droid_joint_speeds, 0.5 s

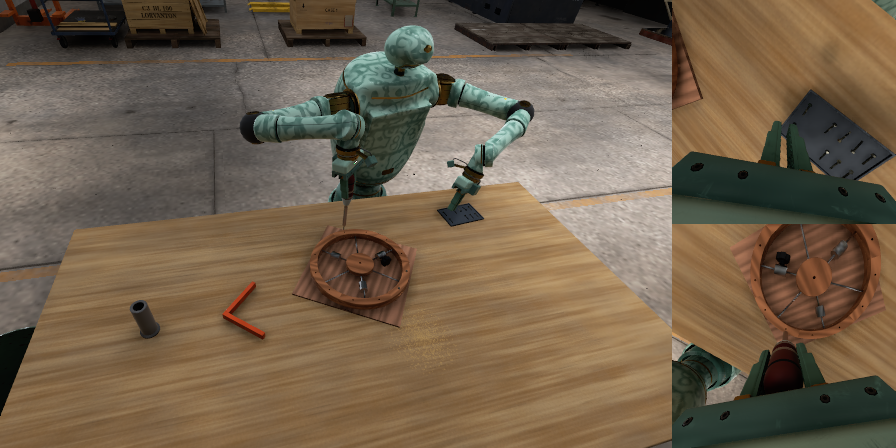R joints 126 85 -95 131 -119 118 -23, 391 -352 968, 9 5 -99, 50 -87 0, 35. L joints 103 35 -102 111 -110 68 -112, 475 57 822, 1 -36 -93, -21 91 -35, 9. Torso joints 213. Base. Camera 1127 -873 1631, -62 41 -66, 50 86 6

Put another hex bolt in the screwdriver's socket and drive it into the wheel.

[0.00, 0.01, 0.00, 0.00, -0.01, 0.00, -0.01, 0.78, 0.28, -0.18, -0.37, 0.01, -0.13, 0.35, -0.70, 0.91, 0.000, 0.000, 0.000, 0.000]
